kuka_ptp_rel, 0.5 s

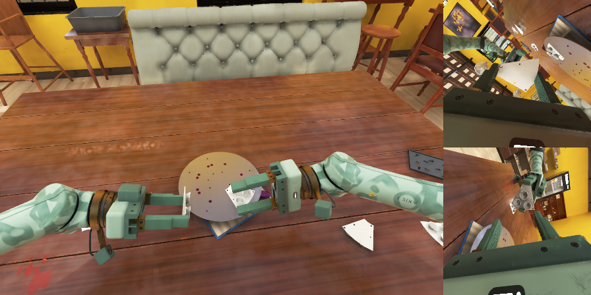R joints 51 58 -67 112 156 -46 20, 405 -82 908, -3 98 -18, 17 18 97, 64. L joints 57 54 -74 117 146 -36 -43, 394 37 914, -3 -98 -20, 85 8 -52, 70. Torso joints 265. Base. Head -8 46. Camera 177 -11 1301, 69 -10 -72, -14 -99 0

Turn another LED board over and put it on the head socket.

R: PTP_REL {A1 -8.47, A2 -7.99, A3 8.38, A4 -2.98, A5 0.25, A6 -1.09, A7 1.51}
L: PTP_REL {A1 -9.44, A2 -7.05, A3 9.40, A4 -4.28, A5 4.51, A6 -2.35, A7 4.71}
L: GRIP(64.8)
SET_torso({t1 1.0})
